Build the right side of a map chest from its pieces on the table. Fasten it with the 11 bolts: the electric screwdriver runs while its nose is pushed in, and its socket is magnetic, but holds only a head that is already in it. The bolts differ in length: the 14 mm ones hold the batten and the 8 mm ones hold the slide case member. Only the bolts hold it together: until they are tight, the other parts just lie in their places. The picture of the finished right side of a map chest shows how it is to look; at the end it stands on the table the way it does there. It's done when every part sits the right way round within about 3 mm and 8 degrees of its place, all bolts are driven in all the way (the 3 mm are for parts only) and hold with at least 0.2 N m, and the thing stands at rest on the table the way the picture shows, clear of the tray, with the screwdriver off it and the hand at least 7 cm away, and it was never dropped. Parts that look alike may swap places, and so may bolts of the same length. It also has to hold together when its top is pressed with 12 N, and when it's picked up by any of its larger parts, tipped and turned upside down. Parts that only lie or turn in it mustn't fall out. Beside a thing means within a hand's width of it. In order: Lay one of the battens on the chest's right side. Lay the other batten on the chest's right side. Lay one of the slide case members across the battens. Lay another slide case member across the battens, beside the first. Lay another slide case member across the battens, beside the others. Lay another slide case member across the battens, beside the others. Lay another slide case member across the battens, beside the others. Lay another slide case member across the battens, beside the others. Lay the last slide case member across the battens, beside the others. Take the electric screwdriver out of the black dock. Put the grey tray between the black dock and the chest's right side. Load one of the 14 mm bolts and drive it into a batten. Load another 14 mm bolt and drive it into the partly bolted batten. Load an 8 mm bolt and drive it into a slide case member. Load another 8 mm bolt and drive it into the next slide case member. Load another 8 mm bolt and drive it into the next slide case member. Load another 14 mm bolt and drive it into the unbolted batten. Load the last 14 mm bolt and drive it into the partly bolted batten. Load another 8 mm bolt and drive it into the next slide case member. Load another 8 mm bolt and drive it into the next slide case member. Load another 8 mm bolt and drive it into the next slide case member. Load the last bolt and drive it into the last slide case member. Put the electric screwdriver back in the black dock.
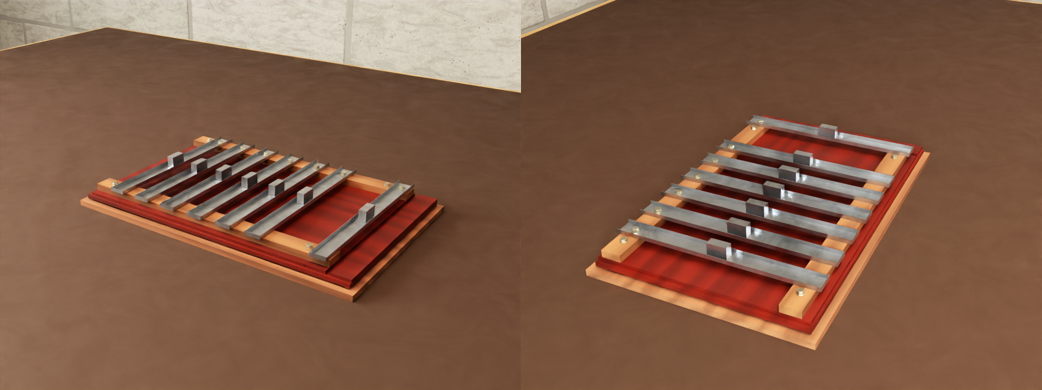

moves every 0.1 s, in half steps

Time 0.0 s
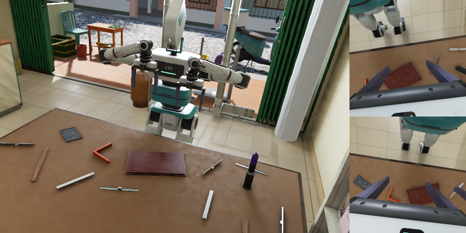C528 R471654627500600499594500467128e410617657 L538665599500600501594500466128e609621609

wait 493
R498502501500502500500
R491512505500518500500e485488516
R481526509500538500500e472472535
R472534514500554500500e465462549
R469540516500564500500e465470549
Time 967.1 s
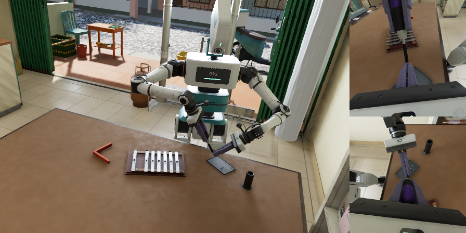C528 R564691563551586499471516406030e466637603 L578716562422563501502500600002e682668616

R503502497510516502500e505490493
R502502499528548502500 L500498500e502500499
R500500500538566501500
R499498498540572500500
R500502500543572500500
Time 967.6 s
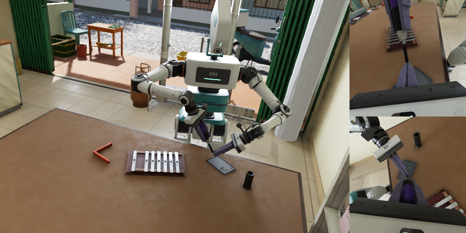C528 R564691562550586499436537433030e466635602 L578716562422563501502500600001e682668615

R500502500543570500500
R500500500540570500500
R500500500540570500500
R502500499527546500500
R503500500506508500500
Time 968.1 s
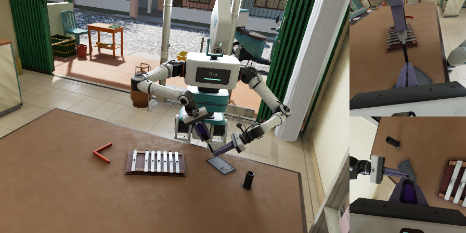C528 R564691562550587499413550496030e466634602 L578716562422563501502501600002e682668615

R503500500494490500500
R501500502
hold
hold
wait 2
R500498500
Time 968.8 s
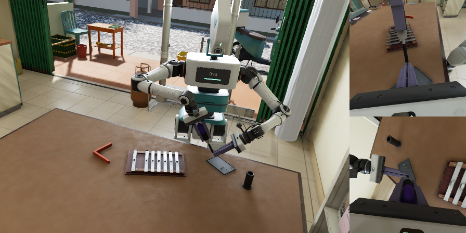C528 R564691562550587499414550491030e466634602 L578716562422563501502500600002e682668615

R497494500
R496494501
hold
hold
hold
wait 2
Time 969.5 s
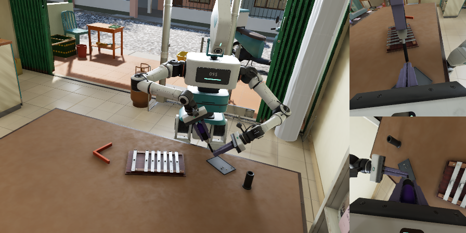C528 R564691562550587499414550491030e466634602 L578716562422562501502500600002e682668615

R502498499503506500500
R502498499507516499500
R503500500500502500500
R504502502484474500500
R503500500474456501500
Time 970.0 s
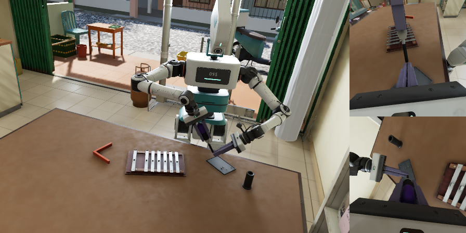C528 R565691562550587499415549482030e466634602 L578716562422563501502500600002e682668616

R500500497473452500500
R499500496473452500500
R497500497473452500500
R497502500472454501500
R498502504472454501500
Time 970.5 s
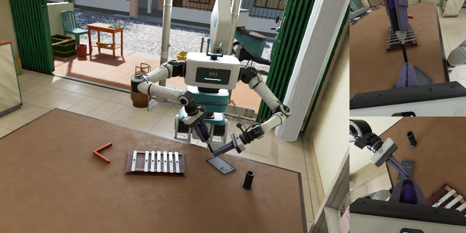C528 R564692562550586499434537435030e466636602 L578716562422563501502500600002e682668615

R500500506472454501500
R502498506473452500500
R505498503474452501500
R506498500474454501500
R504498499482468500500
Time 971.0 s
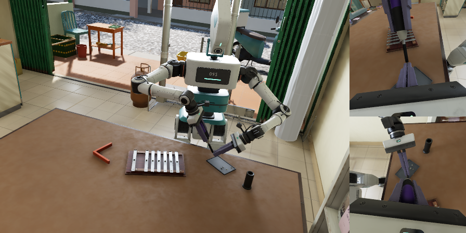C528 R565691562550587499469517406030e467637602 L578716562422563501502500600002e682668615

R502500499
R502500499510518499500e500492500
R500500500528550499500
R499500498538568498500
R499502498541572499500
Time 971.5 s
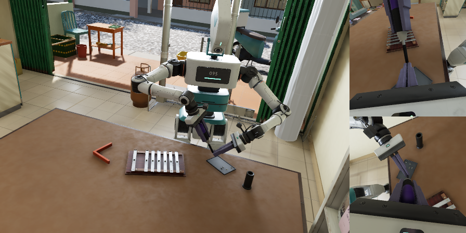C528 R565692562550586499439535428030e467636602 L578716562422562501502501600002e682668616

R499498498541572499500
R500498500540572500500
R500498500540570500500
R499500498540570500500e499488498
R499500498526542499500
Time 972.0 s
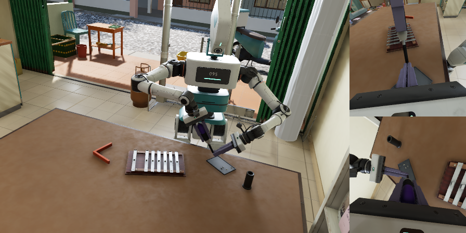C528 R565692562550586499414550495030e467634602 L578716562422562501502500600002e682668616

R498498501503504500500
R498496501493490501500
hold
hold
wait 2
R500498500
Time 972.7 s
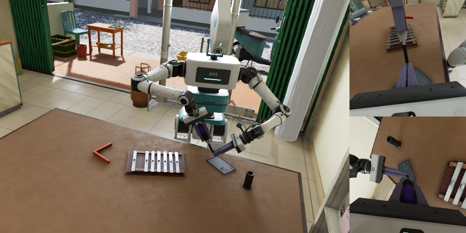C528 R565692562550586499414550491030e466634602 L578716562422562501502500600002e682668615

hold
R497496500
hold
R497496500
L501502502500500500500
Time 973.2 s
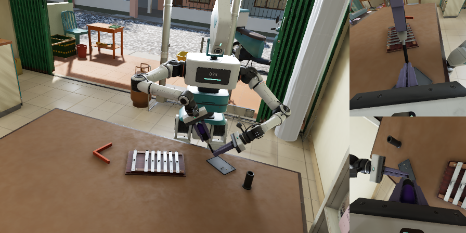C528 R564691562550586499414550491030e466634602 L578716562422562501502501600002e682668615

hold
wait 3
R497496500
hold
hold
hold
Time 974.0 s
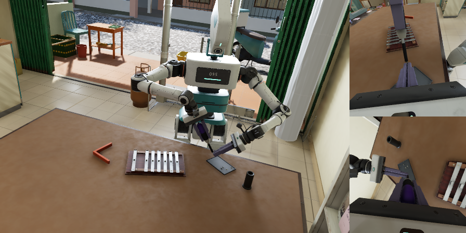C528 R564691562550587499414550491030e466634602 L578716562422562501502500600002e682668616

R501498502 L499498498
hold
hold
R498496501503504500500
R496494501507512499500
R493492504510516499500
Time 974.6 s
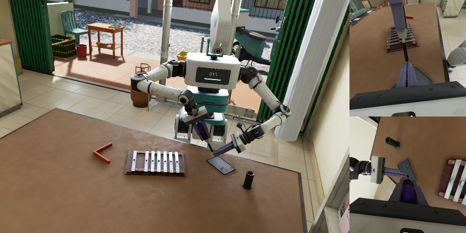C528 R564690562550587499413550498030e466634602 L578716562422562501502501600002e682668616

R492492512
R493492514
hold
R500498503
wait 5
R500498500500502500500
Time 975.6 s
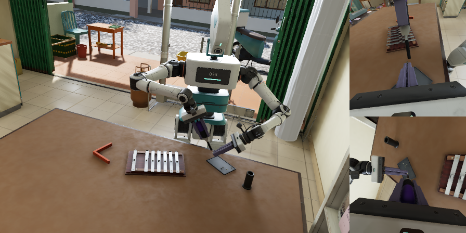C528 R563689564550587499413550500030e464633603 L578716562422562501502501600002e682668616

hold
hold
hold
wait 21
R503500495
R504500489
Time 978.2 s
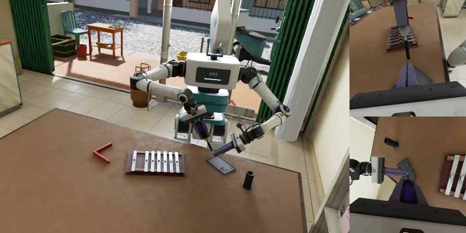C528 R563690563550587499413550501030e464633603 L578716562422562501502501600002e682668616

R505502490
R505504493
R503506495
R503504495497496500500
R503502497487480501500
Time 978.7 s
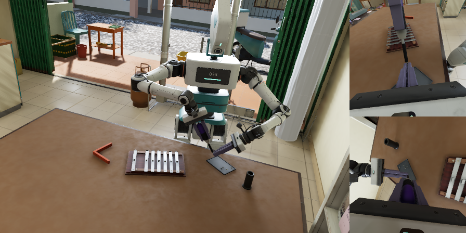C528 R564691561550587499413550497030e466634602 L578716562422562501502501600002e682668616

R504502499477462501500
R501502502474454501500
R498500501473452500500
R498500504473452500500
R500498506473454500500
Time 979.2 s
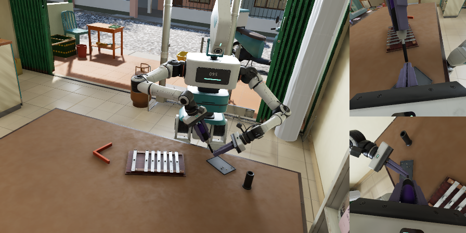C528 R564691562550587499425543449030e466635602 L578716562422562501502500600002e682668616

R502498506472454501500
R504496502472452501500
R504496499474452501500
R503498495474454501500e505496496
R499500496473454500500
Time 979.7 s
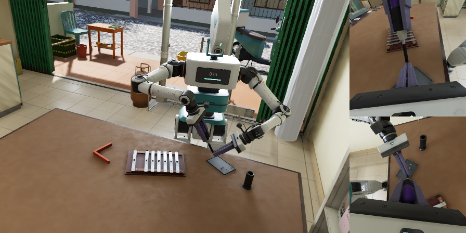C528 R565691562550587499457524413030e467636601 L578716562422562501502501600002e682668616

R497500497473456500500
R497500500483474502500
R501500502496496501500
R501502502516530500500
R500502500533558501500
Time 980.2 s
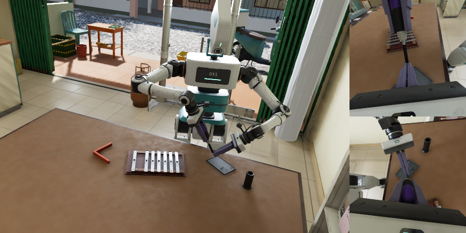C528 R565692562550587499457524413030e467636602 L578716562422562501502501600002e682668616

R499500498540570500500
R499498498540572500500
R499498498540572500500
R499498498540570500500
R500498500540570500500e499488498
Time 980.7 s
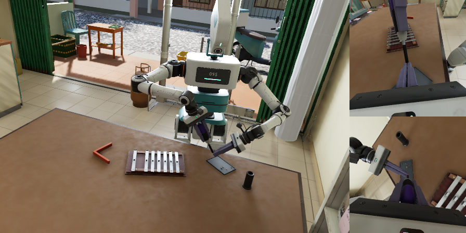C528 R565692562550587499417547472030e467635602 L578716562422562501502501600002e682668616

R500498500537566500500
R500498500518532500500
R500496500497496500500 L500498500
R498496501
R496494501497496500500
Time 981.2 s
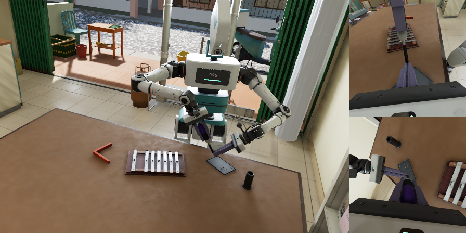C528 R565691562550587498413549491030e467634601 L578716562422562501502501600001e682669615

hold
hold
hold
hold
hold
hold
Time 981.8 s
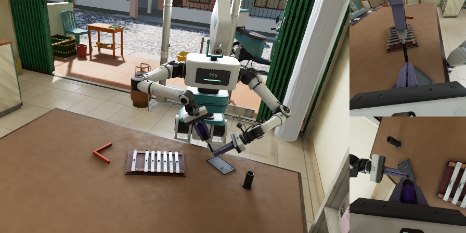C528 R564691562550587499414549491030e466634602 L578716562422562501502500600002e682669615

hold
R500498500
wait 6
R498498501506508500500
R498500501510516499500
R500502500497496500500
R501502502482468500500
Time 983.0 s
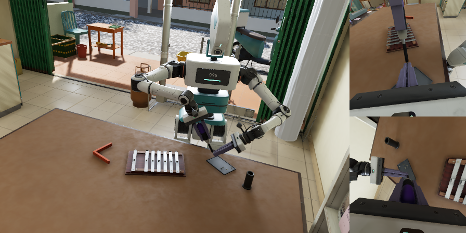C528 R564691562550587499413550497030e466634602 L578716562422562501502501600002e682669615

R502500499474456501500
R502500496473452500500
R503498497473452500500
R504498499473454500500
R506496500472454501500
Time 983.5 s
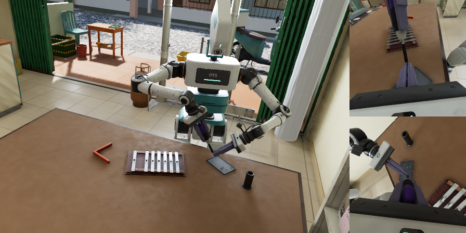C528 R565691562550587499427541446030e467636601 L578716562422562501502500600002e682669615

R505498503472452501500
R502500506473452500500
R498500507473452500500
R495502504474454501500
R496502501474456501500
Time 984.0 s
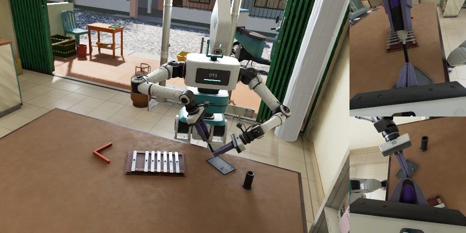C528 R565691563550587499460522411030e467637602 L578716562422562501502501600001e682669615

R500502497484470500500
R503500497497492500500
R503498497516526500500
R502498499531556499500e499488498
R502500499538570498500
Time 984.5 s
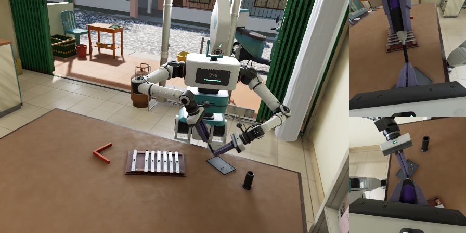C528 R565691562550587499453526416030e467637601 L578716562422562501502501600002e682670615

R502500499540572500500
R500498500540572500500
R500500500540572500500
R499500498541570499500
R499498498538566498500
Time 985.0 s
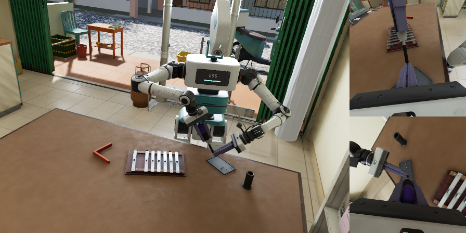C528 R565692562550587499415548478030e467635601 L578716562422562501502501600002e683670615

hold
R500498500497500500500
R500500500493488501500
R502500499497494500500
hold
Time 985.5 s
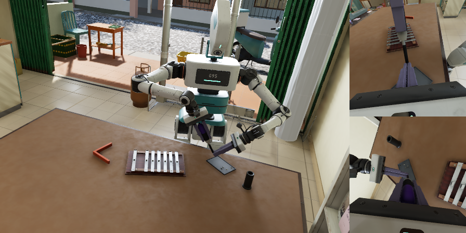C528 R565692562550587499414549491030e467635601 L578716562422562501502501600001e683670615

R500498500
hold
hold
hold
R497496500
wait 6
R500500500
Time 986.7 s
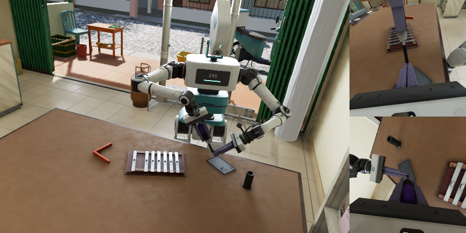C528 R565691562550587499414550491030e467635601 L578716562422562501502501600001e682670615

R503504500
hold
hold
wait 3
L498498501500500500514
L498498501500500500511
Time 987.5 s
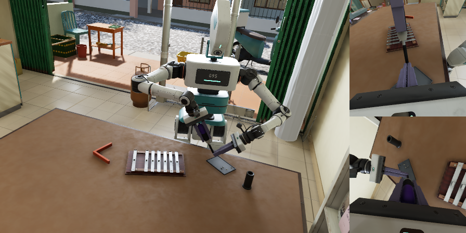C528 R565692562550587499414549490030e467635601 L578716562422563501502500600001e683670615

hold
hold
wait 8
L500500500
hold
hold
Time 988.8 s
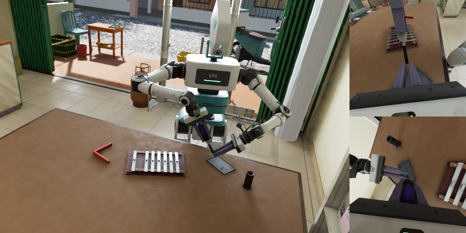C528 R565692562550587499414549491030e467635601 L578716562422562501502500600012e683670615

hold
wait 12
R493490501 L504496499
R486476502 L510492499
R468472509499498508500 L522500494508492485500
R446476520499496520500 L536518490521480463500
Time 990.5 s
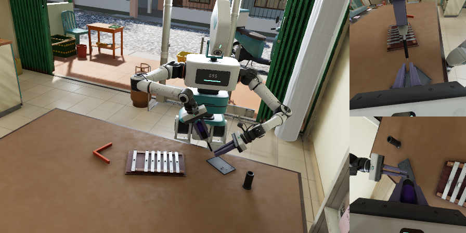C528 R562689563547588499412547490030e465633602 L580716561425566501499498600012e683668615

R425490533498492531500 L544530486526472451500
R412506542497490540500 L542532485525468446500
R407516546498488544500 L545532485521464445500
R406516544500488545500 L547530483515462444500
R421520537500490540500 L547528483512460447500
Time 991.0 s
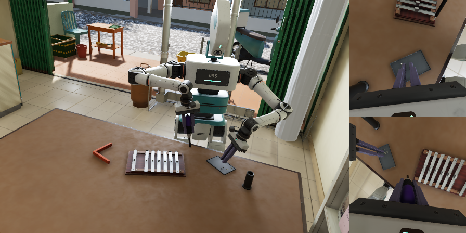C528 R538690573513599499403513481030e461626606 L593724557465594500464486592012e676659602

R443530526501492528500 L542526485509460450500
R468532515500496516500 L536520487504468456500
R488528505e500502500 L528514489502476466500
R498516501 L516508494501484480500
L506504498499494493500
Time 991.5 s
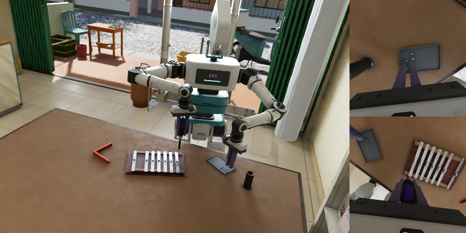C528 R530697577500600499403500477030e461626606 L601729554499600500437499578012e664657595

hold
hold
hold
hold
hold
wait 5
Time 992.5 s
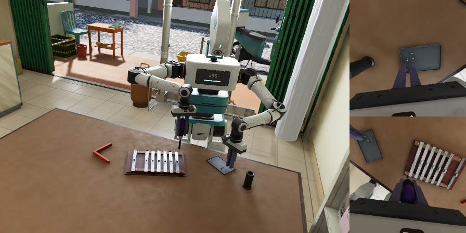C528 R530697577500600500403500477030e461626606 L601729554500600499437500578012e664657595

hold
hold
hold
hold
hold
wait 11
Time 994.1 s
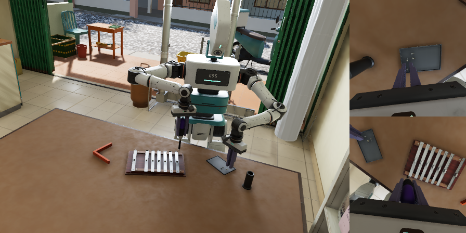C528 R530697577500600500403500477030e461626606 L601729554500600499437500578012e665657595

hold
hold
hold
hold
hold
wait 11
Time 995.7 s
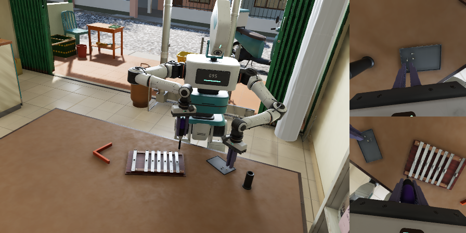C528 R530697577500600499403500477030e461626606 L601729554500600499437500578012e665657595

R502500499
R500506494
R501512492
R501514492
R500512494
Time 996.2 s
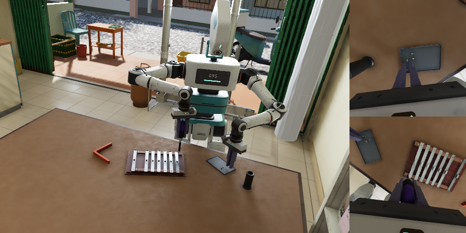C528 R531700575500600500403500477030e461627606 L601729554500600499437500578012e665657595

R502508499
R502506499
hold
hold
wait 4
R500500503
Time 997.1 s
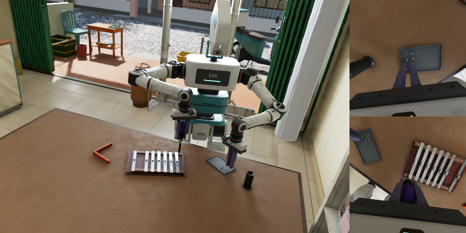C528 R531702575500600500403500477030e462628605 L601729554500600499437500578012e665657595

R501502502
R500504500
R500504500
hold
R500502500503500500500
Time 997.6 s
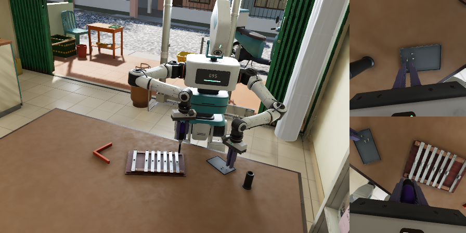C528 R531703575500600499403500477030e462628605 L601729554500600499437500578012e665657595

R498502494507500499500
R499502493510500499500
R507502496507500508500
R514500504499498514500
R510502512489498509500 L501500502
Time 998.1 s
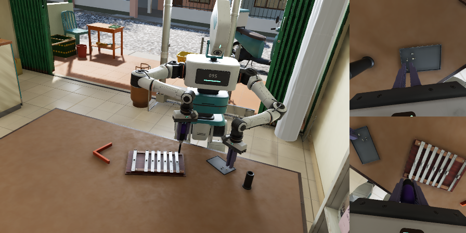C528 R532703574495600504403496477030e466628601 L601729554500600499437500578012e664657594

R503500516484500500500
R492500515486500491500
R485500510494500484500
R483498499504500483500
R485498489512500487500
